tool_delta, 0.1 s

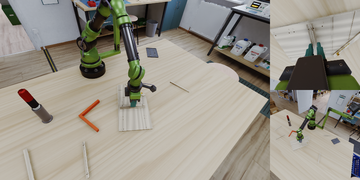R 31 544 392, 0 100 0, -11 0 99, 16. Camera 584, 6 74 67, 100 -8 0

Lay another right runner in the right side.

R501500488500500500533
